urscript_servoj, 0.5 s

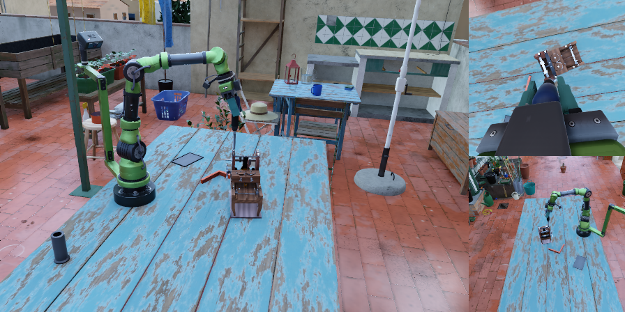R joints -24 1 -49 84 -33 89 -6, 364 -198 377, 26 -26 -93, -71 -71 0, 39. Camera -461 -1364 811, 53 75 -40, 83 -56 4
servoj([-0.4206, 0.0178, -0.8635, 1.4732, -0.5739, 1.5481, -0.0987])
rq_move(150)

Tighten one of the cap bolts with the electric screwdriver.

servoj([-0.4211, 0.0155, -0.8614, 1.4923, -0.5684, 1.5267, -0.0856])
rq_move(254)
